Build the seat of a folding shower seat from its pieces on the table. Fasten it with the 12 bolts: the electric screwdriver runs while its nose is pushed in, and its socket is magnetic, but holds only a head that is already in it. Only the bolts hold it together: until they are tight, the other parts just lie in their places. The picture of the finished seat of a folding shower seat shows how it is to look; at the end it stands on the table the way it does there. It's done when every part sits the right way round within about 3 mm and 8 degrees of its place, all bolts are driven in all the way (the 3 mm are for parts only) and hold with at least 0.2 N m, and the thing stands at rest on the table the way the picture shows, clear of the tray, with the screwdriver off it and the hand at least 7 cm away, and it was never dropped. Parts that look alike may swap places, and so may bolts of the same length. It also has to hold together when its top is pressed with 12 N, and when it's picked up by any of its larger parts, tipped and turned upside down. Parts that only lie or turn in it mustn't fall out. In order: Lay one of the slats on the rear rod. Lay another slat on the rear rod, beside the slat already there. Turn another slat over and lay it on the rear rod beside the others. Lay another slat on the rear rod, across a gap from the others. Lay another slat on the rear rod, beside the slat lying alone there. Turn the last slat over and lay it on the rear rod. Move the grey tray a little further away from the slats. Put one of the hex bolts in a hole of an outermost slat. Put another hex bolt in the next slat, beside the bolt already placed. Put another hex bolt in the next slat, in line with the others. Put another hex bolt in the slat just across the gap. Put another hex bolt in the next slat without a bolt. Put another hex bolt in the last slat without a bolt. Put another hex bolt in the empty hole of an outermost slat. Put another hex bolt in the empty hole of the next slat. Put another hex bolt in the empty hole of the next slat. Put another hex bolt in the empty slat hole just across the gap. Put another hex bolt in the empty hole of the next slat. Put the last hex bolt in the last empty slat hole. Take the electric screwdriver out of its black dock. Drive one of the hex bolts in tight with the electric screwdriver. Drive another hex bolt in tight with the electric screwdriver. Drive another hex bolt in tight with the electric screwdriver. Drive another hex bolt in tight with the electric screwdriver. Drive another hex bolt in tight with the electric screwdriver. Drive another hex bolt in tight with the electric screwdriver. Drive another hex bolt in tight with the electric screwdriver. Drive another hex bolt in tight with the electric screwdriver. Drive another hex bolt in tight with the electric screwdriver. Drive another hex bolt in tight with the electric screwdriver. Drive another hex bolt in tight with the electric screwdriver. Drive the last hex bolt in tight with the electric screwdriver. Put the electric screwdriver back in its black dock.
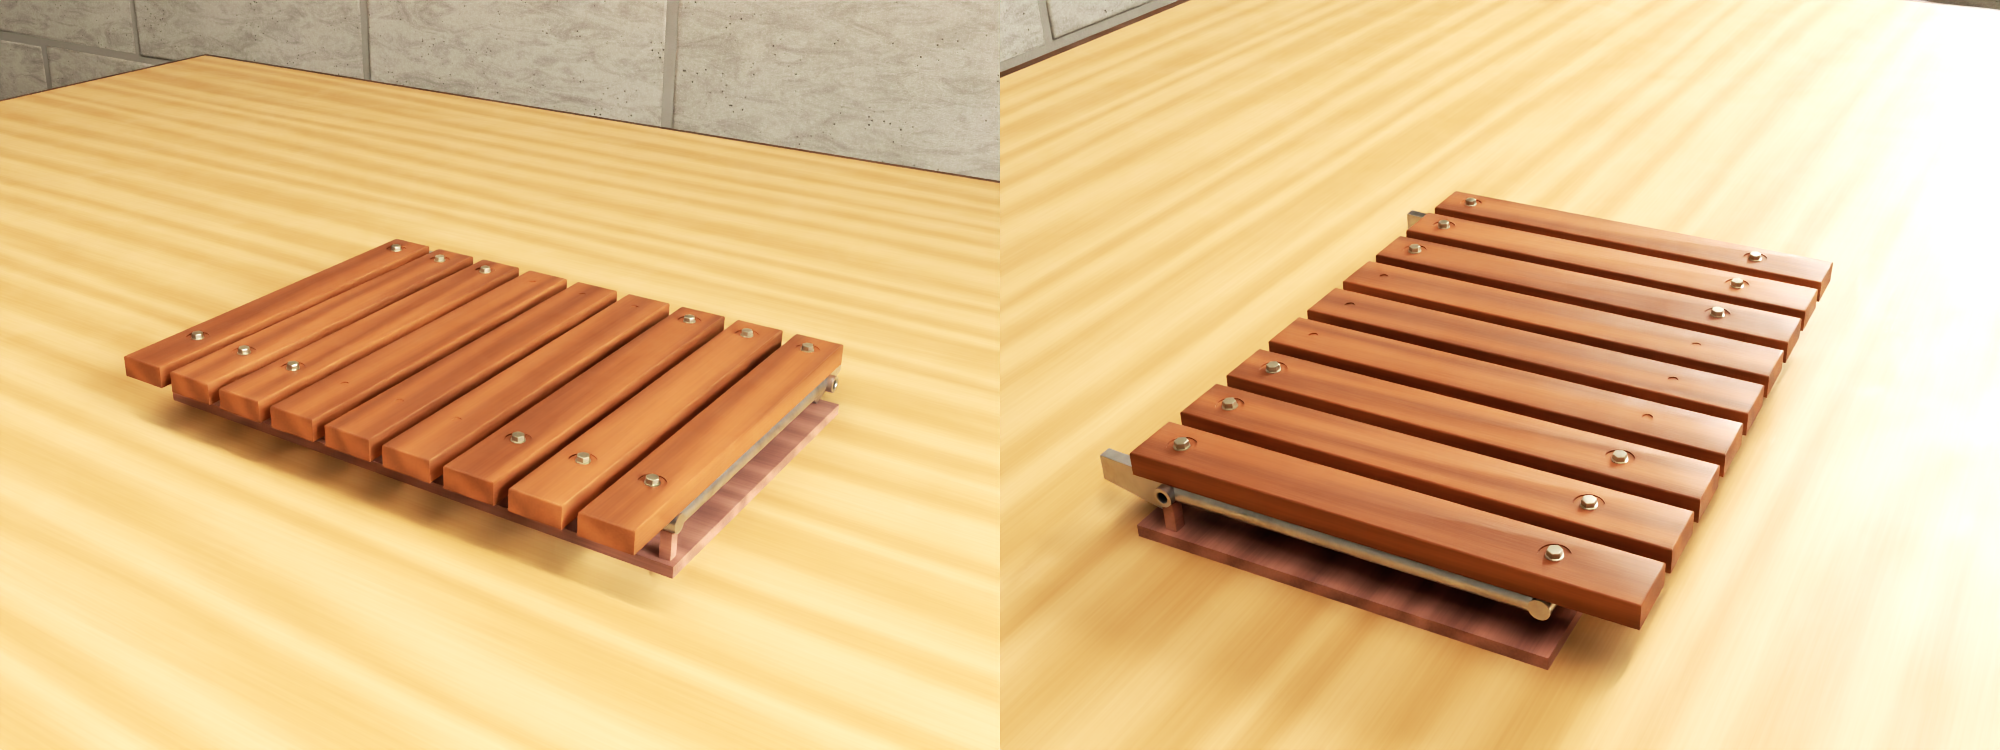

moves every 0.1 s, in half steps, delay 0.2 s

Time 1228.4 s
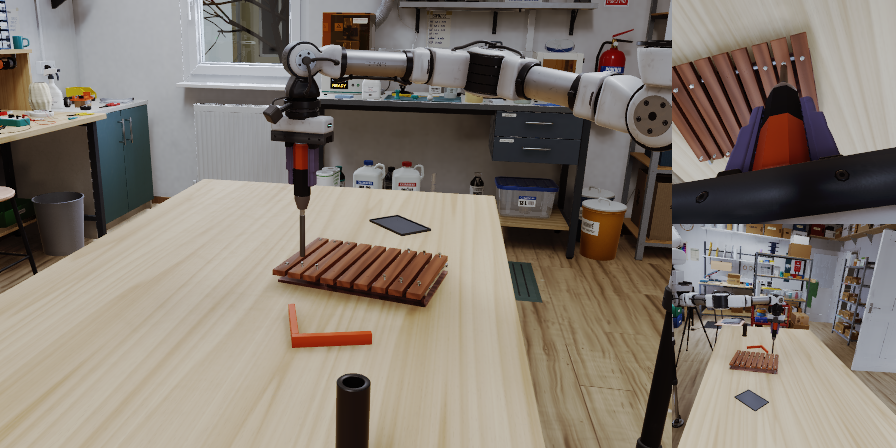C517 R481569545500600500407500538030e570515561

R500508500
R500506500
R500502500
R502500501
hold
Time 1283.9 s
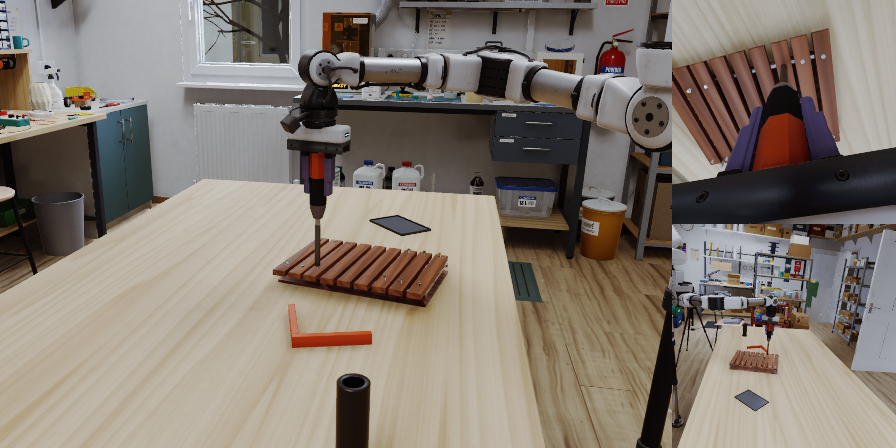C517 R489572541499600501407499538030e577516565

R499502504
R498502503
R497500498
hold
R501502496
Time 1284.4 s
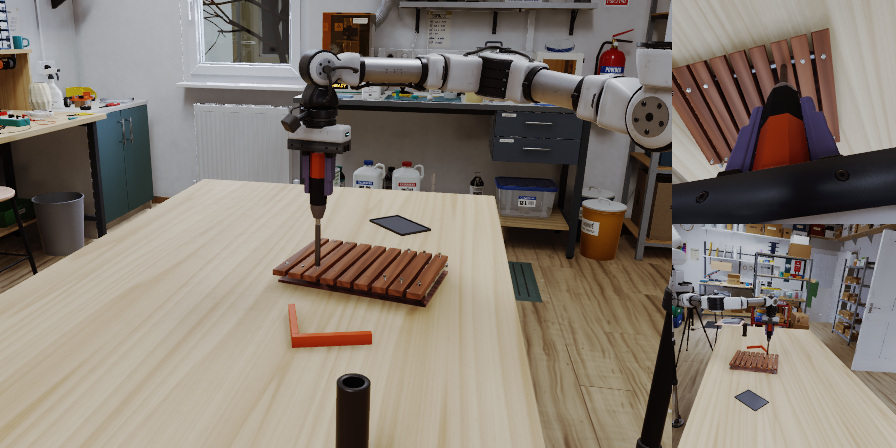C517 R489572541500600500407500538030e576517565

R504500498
hold
hold
R503500500
hold
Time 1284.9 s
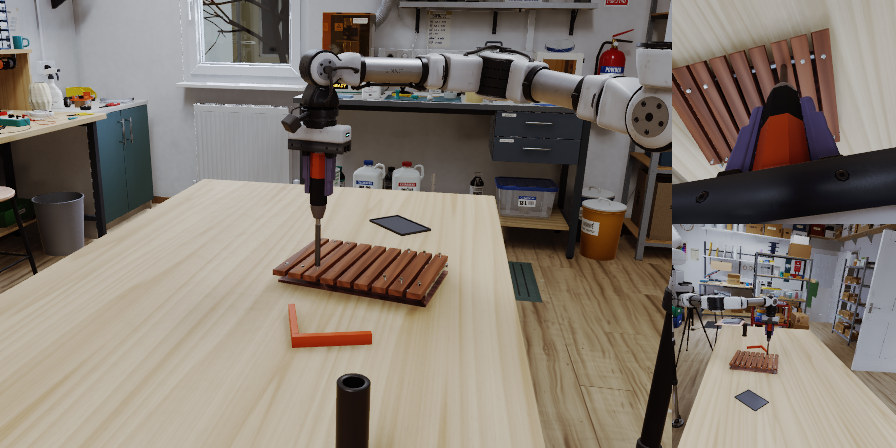C517 R489572541499600500407499538030e577517566

hold
R502500497
hold
hold
hold
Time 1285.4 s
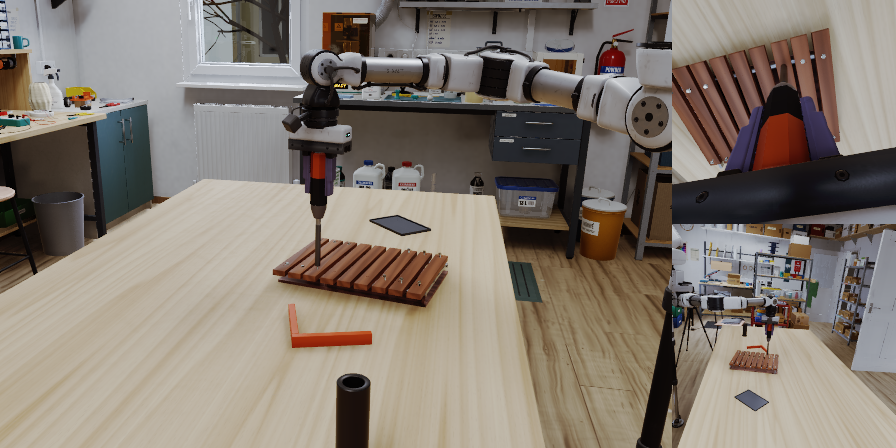C517 R489572541499600500407499538030e577517566

hold
hold
hold
hold
hold
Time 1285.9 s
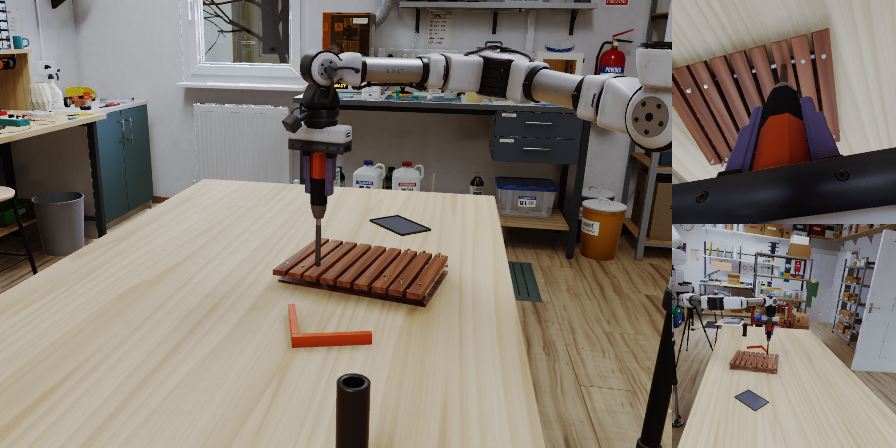C517 R489572541499600500407499538030e577517566

hold
hold
hold
hold
hold
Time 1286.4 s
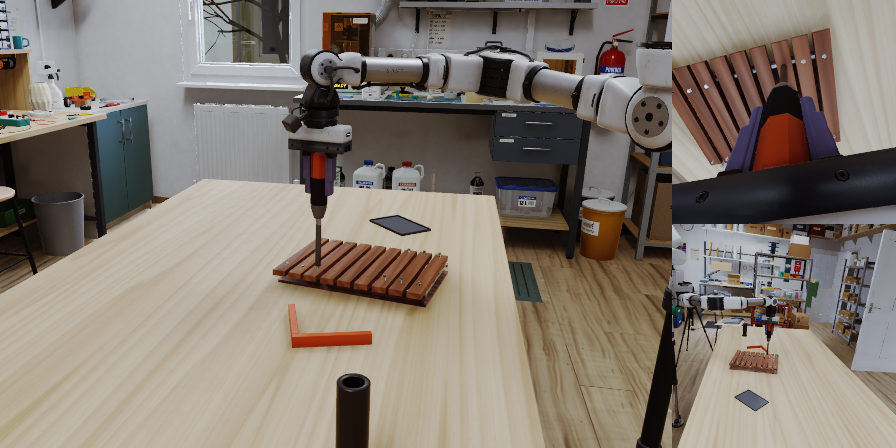C517 R489572541499600500407499538030e577517566

hold
hold
hold
hold
hold
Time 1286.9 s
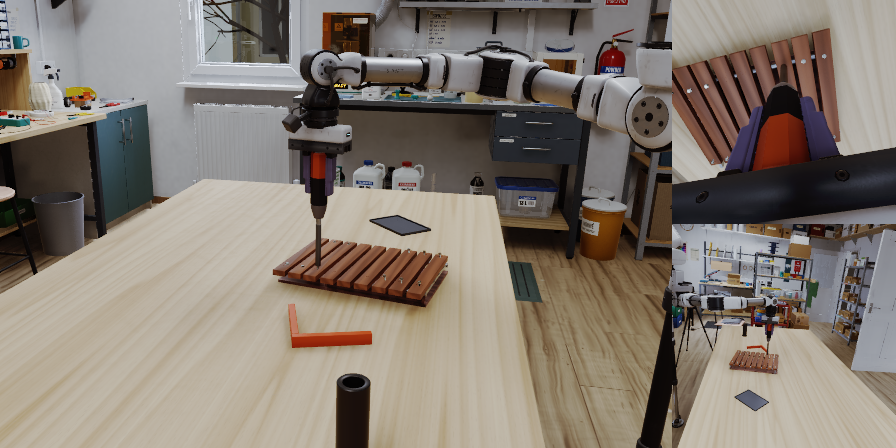C517 R489572541499600500407499538030e577517566

hold
hold
hold
hold
hold
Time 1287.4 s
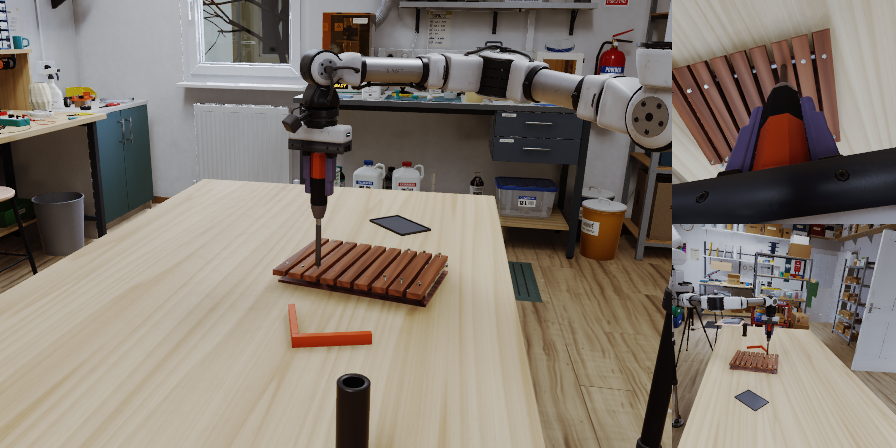C517 R489572541499600500407499538030e577517566

hold
hold
hold
hold
hold
hold
